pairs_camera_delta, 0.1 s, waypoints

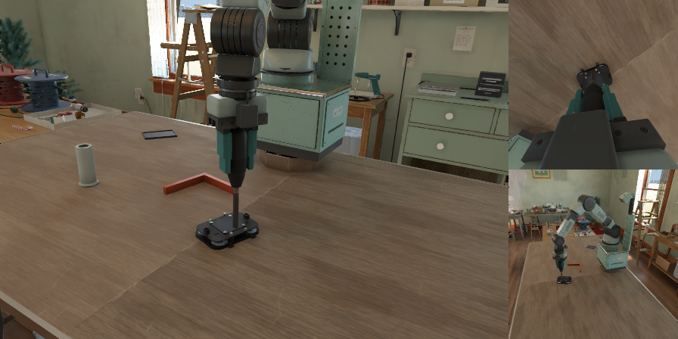R -32 -12 700, -3 93 37, -88 16 -46, 35. Camera 414, 3 -93 -37

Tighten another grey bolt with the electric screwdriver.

position x=+0 y=-2 z=+0 rotation rx=+0.1 ry=+0.5 rz=-1.2 grip=-10
